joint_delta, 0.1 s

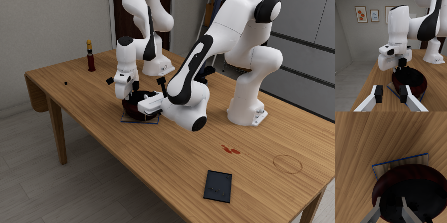R joints 24 22 14 124 -8 37 -78, 497 -11 120, -2 -1 -100, -84 -54 2, 14. L joints -28 20 22 134 80 87 29, 530 205 229, 0 -100 -1, -100 0 0, 27. Camera 1236 1090 859, -57 -63 -53, -75 66 3

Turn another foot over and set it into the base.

R501505499500498495502496
